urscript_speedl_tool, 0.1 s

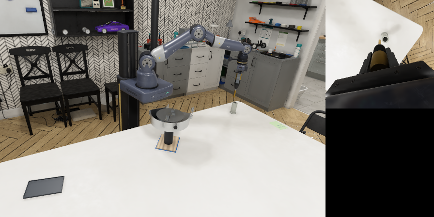R 554 510 1450, 0 100 -1, 34 1 94, 36. Base. Camera 776, 2 46 89, 100 -5 0

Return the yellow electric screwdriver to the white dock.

speedl(in_tool([-0.046, 0.072, 0.139, 0.00, 0.00, 0.00]), a=5)
rq_move(255)
set_base([0.000, 0.000, 0.00])
